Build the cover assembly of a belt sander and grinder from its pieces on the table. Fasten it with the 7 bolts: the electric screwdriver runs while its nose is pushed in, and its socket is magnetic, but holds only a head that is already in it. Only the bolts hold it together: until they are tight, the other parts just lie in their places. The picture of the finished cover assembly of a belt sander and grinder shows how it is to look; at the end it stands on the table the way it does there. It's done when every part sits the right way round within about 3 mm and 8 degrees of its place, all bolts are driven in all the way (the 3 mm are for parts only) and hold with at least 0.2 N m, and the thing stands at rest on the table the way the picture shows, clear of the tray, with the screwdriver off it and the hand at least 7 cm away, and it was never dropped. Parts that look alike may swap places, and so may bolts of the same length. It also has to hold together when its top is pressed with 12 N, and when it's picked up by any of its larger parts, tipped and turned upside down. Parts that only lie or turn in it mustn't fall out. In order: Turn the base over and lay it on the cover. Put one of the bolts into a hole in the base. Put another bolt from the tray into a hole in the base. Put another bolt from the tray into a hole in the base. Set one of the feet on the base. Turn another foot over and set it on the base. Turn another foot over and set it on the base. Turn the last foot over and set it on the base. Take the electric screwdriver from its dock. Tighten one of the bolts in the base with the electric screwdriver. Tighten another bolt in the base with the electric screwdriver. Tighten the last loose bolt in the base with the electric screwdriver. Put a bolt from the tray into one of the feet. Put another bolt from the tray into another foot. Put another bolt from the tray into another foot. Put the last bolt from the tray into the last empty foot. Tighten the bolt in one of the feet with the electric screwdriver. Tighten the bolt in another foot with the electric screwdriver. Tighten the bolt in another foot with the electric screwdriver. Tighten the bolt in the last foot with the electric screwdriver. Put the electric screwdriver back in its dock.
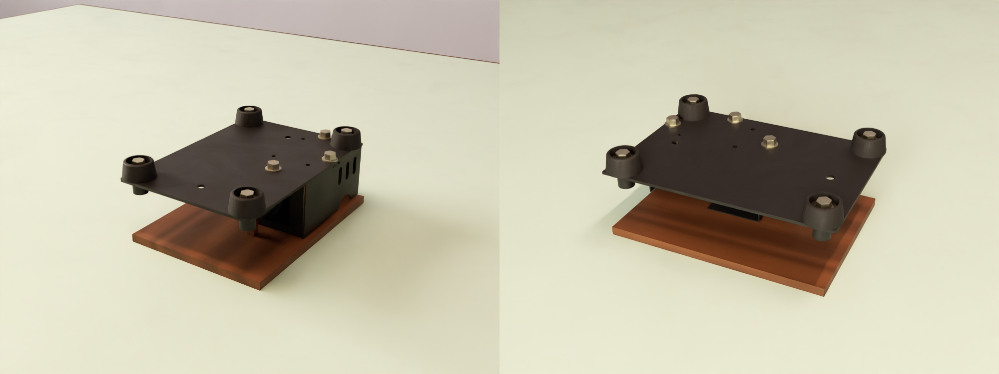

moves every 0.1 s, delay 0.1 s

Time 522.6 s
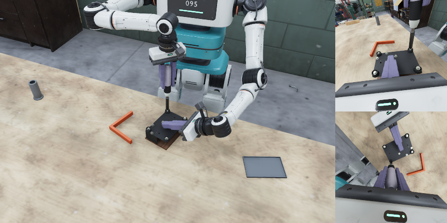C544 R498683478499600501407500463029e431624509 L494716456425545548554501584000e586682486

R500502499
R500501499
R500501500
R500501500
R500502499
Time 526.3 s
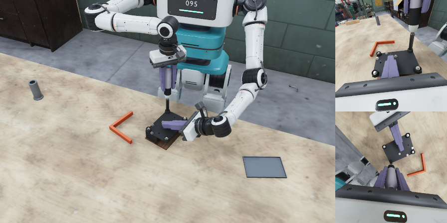C544 R498686478499600501407499463029e431626509 L494716456425545548554501584000e586682486

hold
hold
R500506499
hold
hold
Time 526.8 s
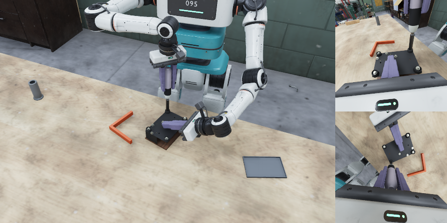C544 R498686478499600501407499463029e431626509 L494716456425545548554501584000e586682486

hold
hold
hold
R499505499
hold
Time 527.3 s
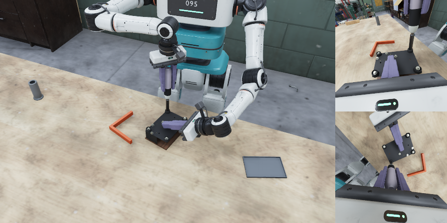C544 R498686478499600501407499463029e431626509 L494716456425545548554501584000e586682486

R500505499
R500505499
hold
hold
hold
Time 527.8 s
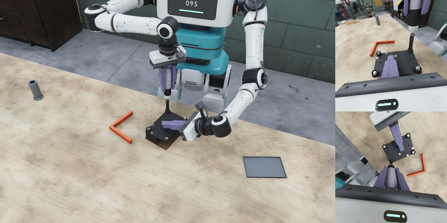C544 R498686478499600501407500462029e431626509 L494716456425545548554501584000e586682486

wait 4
R500506499
hold
hold
R499506498
hold
hold
hold
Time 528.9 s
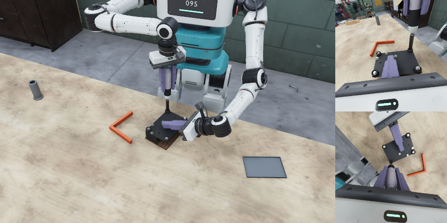C544 R498687478499600502407500463029e431626509 L494716456425545548554501584000e586682486

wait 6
R499504499
R500500499
R500494499
R500489499
R503485497
R513487493
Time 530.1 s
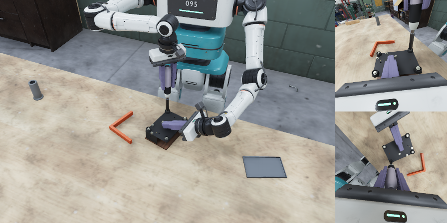C544 R498684478499600501407500463029e431625509 L494716456425545548554501584000e586682486

R523493488
R531498483
R532500482
R525500487
R516499492
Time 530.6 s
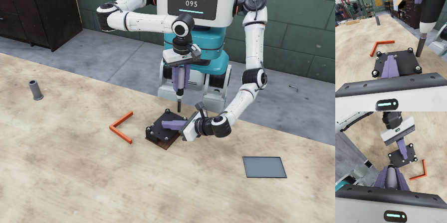C544 R512681470499600502407499463029e444622503 L494716456425545548554501584000e586682486

R507499495
R502499498
hold
hold
hold
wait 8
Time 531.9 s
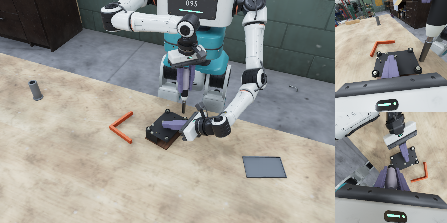C544 R515681469499600501407500463029e448622501 L494716456425545548554501584000e586682486

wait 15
R500500498
R501500493
R503501488
R503502488
R502502491
R501502495
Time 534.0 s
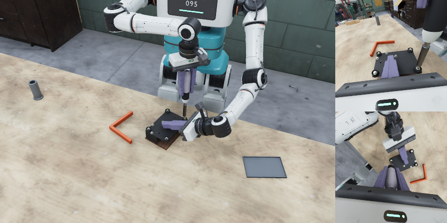C544 R516681465499600501407500463029e451622501 L494716456425545548554501584000e586682486

R500502498
R500502499
hold
R500502499
hold
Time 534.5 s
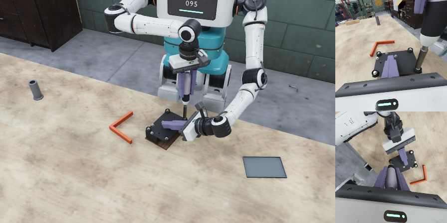C544 R516682464499600501407500463029e451623500 L494716456425545548554501584000e586682486

R500502500
R500502501
R500503501
R500504501
R500505501
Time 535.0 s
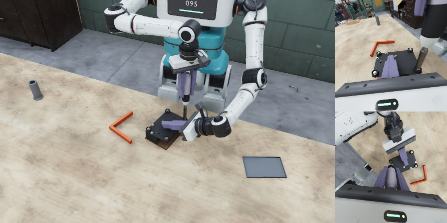C544 R516683464499600501407499463029e451623500 L494716456425545548554501584000e586682486

hold
R500505500
R500505500
hold
R499505499
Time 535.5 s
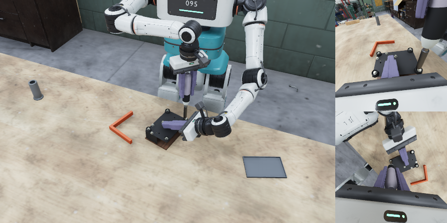C544 R516684464500600501407500463029e452623500 L494716456425545548554501584000e586682486

hold
hold
R497504500
hold
hold
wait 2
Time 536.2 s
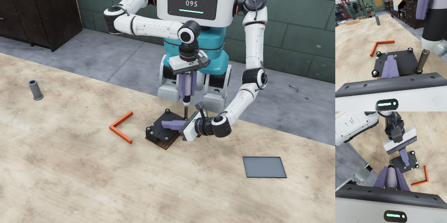C544 R517684464501600500407501463029e451624501 L494716456425545548554501584000e586682486

hold
R497500500
R497494500
R497489500
R499485500
R497487505
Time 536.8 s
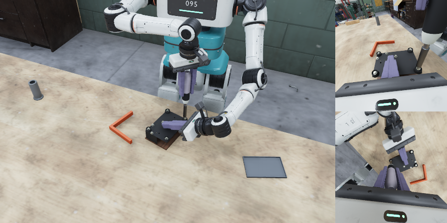C544 R516682464499600501407500463029e451622500 L494716456425545548554501584000e586682486

R495492511
R494496515
R493498515
R495499511
hold
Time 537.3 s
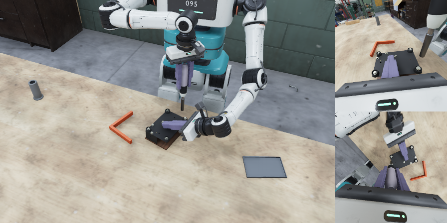C544 R513677471499600501407499463029e447620502 L494716456425545548554501584000e586682486

hold
hold
hold
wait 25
R501501496
R503504490
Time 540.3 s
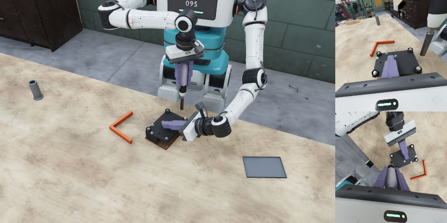C544 R513678471499600501407500463029e446620502 L494716456425545548554501584000e586682486

R506506485
R507507484
R506506486
R504505491
R502503495
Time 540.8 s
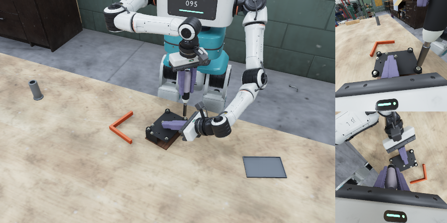C544 R516681465499600501407500463029e451622501 L494716456425545548554501584000e586682486

R500502498
R500501499
R499502499
R499502499
R499502500
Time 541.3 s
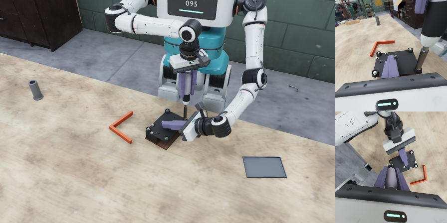C544 R516682464499600501407499463029e452622500 L494716456425545548554501584000e586682486

R500502501
R500502501
R500503501
R500504501
R500505501
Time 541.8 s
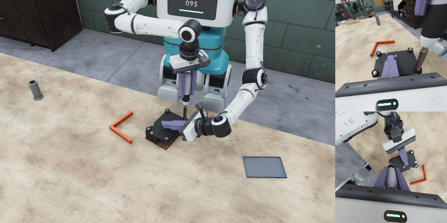C544 R516683464499600500407499463029e452623500 L494716456425545548554501584000e586682486

R500505501
hold
R500505500
hold
R499506500
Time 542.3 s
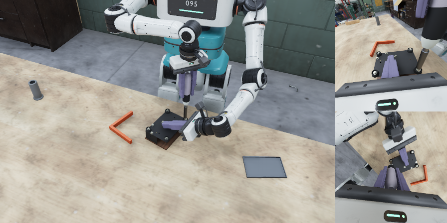C544 R516684464500600501407500463029e451623500 L494716456424545548554501584000e586682486

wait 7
R498505500
hold
R498506500
hold
R498507499
hold
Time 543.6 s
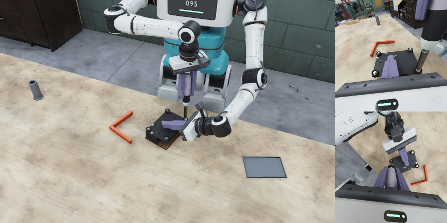C544 R516684464500600500407500463029e451624501 L494716456425545548554501584000e586682486

hold
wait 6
R498505500
R498500500
R499494499
R499489499
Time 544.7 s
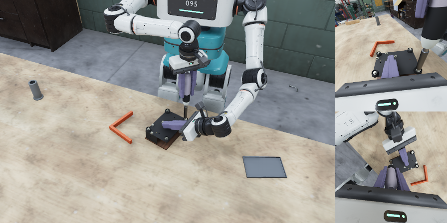C544 R516683464500600501407500463029e451623501 L494716456425545548554501584000e586682486

R500486501
R497487507
R495492512
R493496515
R493499515
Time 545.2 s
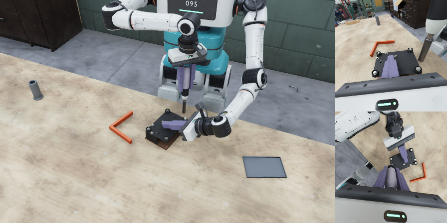C544 R515678468499600501407499463029e449620501 L494716456425545548554501584000e586682486

R496500509
R499500503
hold
hold
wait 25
R502501495
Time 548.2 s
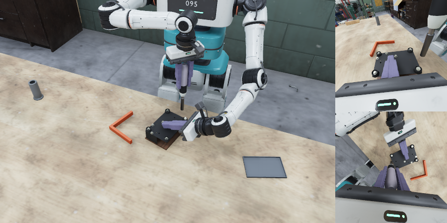C544 R513678472499600501407500463029e446620502 L494716456425545548554501584000e586682486

R505503489
R507504484
R507505482
R507505483
R506505484
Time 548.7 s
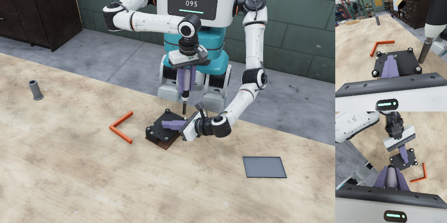C544 R515679467499600501407500463029e451621501 L494716456425545548554501584000e586682486

R504505488
R502506494
R500505498
R499504500
R498502502
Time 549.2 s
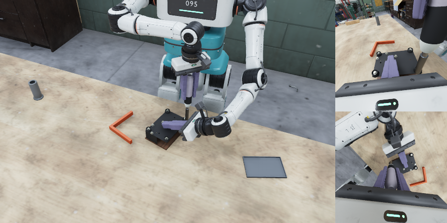C544 R518683461499600501407499463029e455623500 L494716456425545548554501584000e586682486

hold
R499499502
R499499502
hold
R500500501
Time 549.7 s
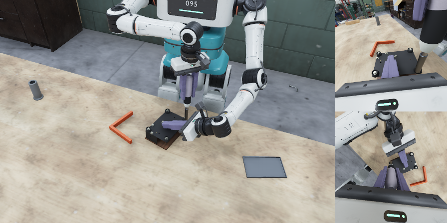C544 R517683462499600501407499463029e453623500 L494716456425545548554501584000e586682486

hold
hold
hold
hold
hold
